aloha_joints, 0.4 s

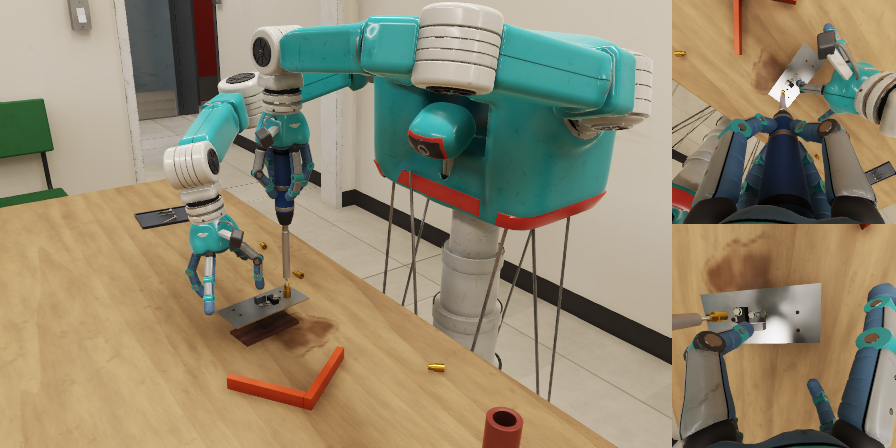R joints 77 22 -74 61 93 -81 92, 513 -55 831, -17 15 -97, 73 -65 -23, 86, tips 0 -50 123, 96 0 108, 0 50 123, -97 0 108. L joints 104 25 -81 86 -76 83 80, 429 -15 998, 1 -1 -100, 100 -1 1, 23, tips 0 17 122, 19 0 122, 0 -19 122, -18 0 123. Torso joints 422. Base. Camera 860 783 1315, -51 -77 -38, -83 55 1
[1.819, 0.442, -1.421, 1.500, -1.322, 1.454, 1.397, 0.18, 0.000, 0.017, 0.122, 0.019, 0.000, 0.122, 0.000, -0.019, 0.122, -0.018, 0.000, 0.123, 1.346, 0.391, -1.283, 1.059, 1.629, -1.411, 1.611, 0.68, 0.000, -0.050, 0.123, 0.096, 0.000, 0.108, 0.000, 0.050, 0.123, -0.097, 0.000, 0.108, 0.422, 0.000, 0.000, 0.000]

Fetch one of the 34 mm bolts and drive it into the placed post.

[1.814, 0.442, -1.424, 1.504, -1.327, 1.448, 1.399, 0.06, 0.000, -0.013, 0.100, -0.020, 0.004, 0.088, -0.002, 0.019, 0.091, 0.024, 0.003, 0.084, 1.346, 0.391, -1.283, 1.060, 1.629, -1.411, 1.611, 0.69, 0.000, -0.049, 0.123, 0.096, 0.000, 0.108, 0.000, 0.050, 0.123, -0.096, 0.000, 0.108, 0.422, 0.000, 0.000, 0.001]
